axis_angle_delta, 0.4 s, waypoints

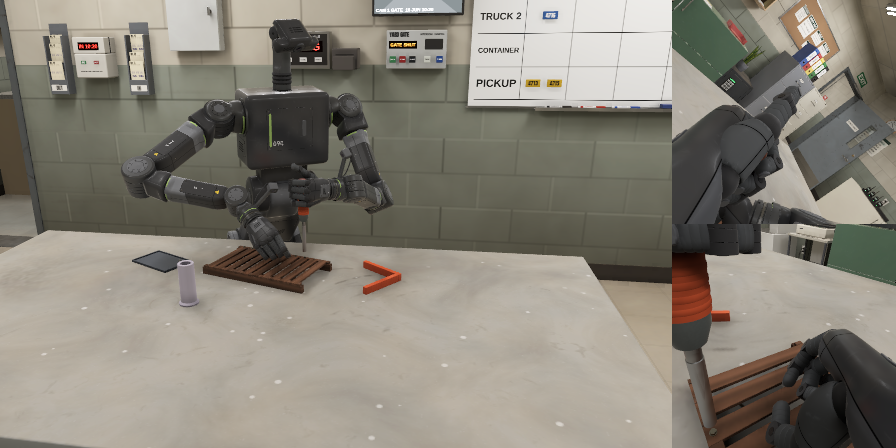R 509 -154 47, 26 51 -82, 97 -16 20, 6, tips 17 31 107, 18 62 108, 6 43 75, -10 40 66, -21 39 59. L 445 -149 239, -43 -90 8, -90 42 -11, 0, tips 68 -94 80, 22 -38 69, 5 -32 59, -11 -30 59, -28 -40 71. Base. Camera 1906 -591 618, -88 36 -31, 38 92 -1

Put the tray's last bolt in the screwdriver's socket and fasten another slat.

right position: -0.1 0.0 0.5; gripper: 0.7; thumb: 0.0 0.0 0.0; index: -0.1 0.0 0.0; middle: 0.0 0.0 0.0; ring: 0.0 0.0 0.0; little: 0.0 0.0 0.0
left position: 0.0 0.1 1.3; rotation: 0.86 -0.51 -0.01 0.2; thumb: -0.3 -0.1 0.0; index: 0.0 -0.2 -0.5; middle: 0.0 -0.4 -0.3; ring: -0.1 -0.2 -0.3; little: 0.0 0.0 -0.2
base: 0.0 0.0 0.0
